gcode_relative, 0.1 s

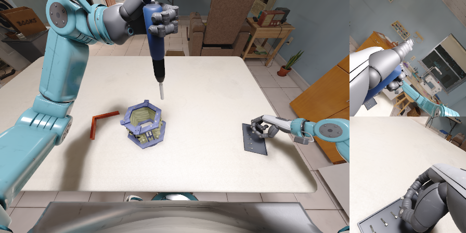R 411 -359 48, -8 32 -94, 97 24 0, 0, tips 18 40 106, 19 53 107, 6 45 63. L 390 9 451, -78 -63 2, -63 78 1, 0, tips 66 -94 80, 22 -47 81, 5 -41 77. Base. Head 0 55. Camera 168 0 524, 57 0 -82, 0 -100 0

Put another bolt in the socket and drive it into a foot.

T1 G91 G1 X1.5 Y17.1 Z13.8 A4.8 B1.3 C0.3 S0.0
T2 G91 G1 X0.6 Y-18.4 Z1.5
